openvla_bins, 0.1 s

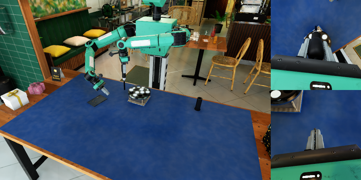R -231 29 1453, 69 71 11, -28 41 -87, 2. L -86 -149 1314, 0 84 55, -25 -53 81, 35. Base. Camera 915, 0 -84 -55

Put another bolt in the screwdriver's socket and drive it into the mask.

135 128 123 125 138 117 1 120 130 124 129 122 125 0 128 128 128
